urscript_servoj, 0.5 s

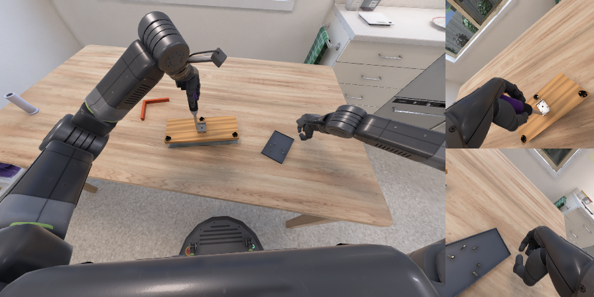R joints 77 75 -90 116 44 -55 63, 471 -353 57, 0 1 -100, 99 -12 0, 1, tips 17 36 106, 18 59 108, 7 44 74, -10 40 66, -21 39 60. L joints 75 21 -53 104 45 -107 53, 518 65 220, -7 4 -100, -99 10 7, 22, tips 15 -26 124, 24 -61 125, 7 -65 125, -11 -43 57, -22 -41 51. Torso joints 243. Base. Head -3 53. Camera 108 -6 557, 53 -3 -85, -6 -100 0
servoj([1.3355, 1.3127, -1.5622, 2.0201, 0.7736, -0.9636, 1.1074]) # right
rq_move(253) # right
set_thumb([0.017, 0.036, 0.106]) # right
set_index([0.018, 0.059, 0.108]) # right
set_middle([0.007, 0.044, 0.074]) # right
set_ring([-0.010, 0.040, 0.066]) # right
set_little([-0.021, 0.039, 0.060]) # right
servoj([1.3102, 0.3650, -0.9173, 1.8108, 0.7778, -1.8620, 0.9193]) # left
rq_move(197) # left
set_thumb([0.015, -0.026, 0.124]) # left
set_index([0.024, -0.061, 0.125]) # left
set_middle([0.007, -0.065, 0.125]) # left
set_ring([-0.011, -0.043, 0.057]) # left
set_little([-0.022, -0.041, 0.051]) # left
set_torso([0.243])
set_base([0.000, 0.000, 0.0000])
set_head([-0.0590, 0.9224])

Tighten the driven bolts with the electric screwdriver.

set_thumb([0.017, 0.035, 0.106]) # right
set_middle([0.006, 0.044, 0.074]) # right
servoj([1.3123, 0.3643, -0.9169, 1.8099, 0.7792, -1.8636, 0.9191]) # left
rq_move(238) # left
set_thumb([0.015, -0.048, 0.118]) # left
set_index([0.022, -0.052, 0.121]) # left
set_middle([0.006, -0.053, 0.120]) # left
set_ring([-0.010, -0.043, 0.056]) # left
set_little([-0.021, -0.041, 0.051]) # left
set_base([0.000, 0.000, -0.0001])
